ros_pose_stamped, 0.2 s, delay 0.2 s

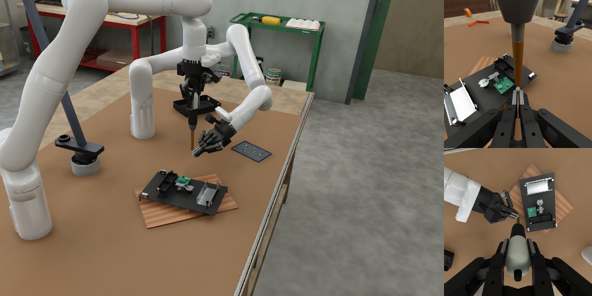R 390 96 320, 0 0 -100, -14 -99 0, 30. L 407 117 118, -55 -66 -52, -77 64 0, 2. Camera 830 -972 829, -25 82 -51, 94 33 6
right_pose: {position: {x: 0.3901, y: 0.0958, z: 0.3203}, orientation: {x: -0.998, y: 0.069, z: 0.001, w: 0.002}}
right_gripper: {position: 0.0305}
left_pose: {position: {x: 0.4068, y: 0.1170, z: 0.1181}, orientation: {x: 0.368, y: -0.789, z: 0.208, w: 0.445}}
left_gripper: {position: 0.0019}

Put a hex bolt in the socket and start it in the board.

right_pose: {position: {x: 0.3920, y: 0.0972, z: 0.3140}, orientation: {x: -0.998, y: 0.069, z: 0.001, w: 0.001}}
right_gripper: {position: 0.0207}
left_gripper: {position: 0.0000}
